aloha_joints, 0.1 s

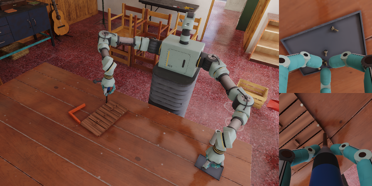R joints 107 60 -116 110 -121 100 2, 446 -373 124, -2 -13 -99, -96 -27 6, 21, tips 0 -18 146, 16 9 146, -17 8 146. L joints 79 47 -91 63 -121 94 81, 579 417 33, 0 0 -100, -5 100 0, 14, tips 0 15 132, 13 -8 133, -12 -7 132. Torso joints 311. Base. Camera 1290 244 997, -71 -30 -64, -45 89 8
[1.386, 0.826, -1.588, 1.105, -2.109, 1.645, 1.411, 0.10, 0.000, 0.015, 0.132, 0.013, -0.008, 0.133, -0.012, -0.007, 0.132, 1.867, 1.047, -2.030, 1.917, -2.114, 1.738, 0.034, 0.15, 0.000, -0.018, 0.146, 0.016, 0.009, 0.146, -0.017, 0.008, 0.146, 0.311, 0.000, 0.000, 0.000]

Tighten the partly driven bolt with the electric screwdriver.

[1.385, 0.825, -1.588, 1.104, -2.109, 1.645, 1.410, 0.10, 0.000, 0.015, 0.132, 0.013, -0.007, 0.132, -0.012, -0.007, 0.132, 1.867, 0.884, -2.093, 1.932, -2.213, 1.847, 0.155, 0.04, -0.002, 0.000, 0.136, -0.013, 0.002, 0.129, 0.009, -0.010, 0.126, 0.312, 0.000, 0.000, 0.000]
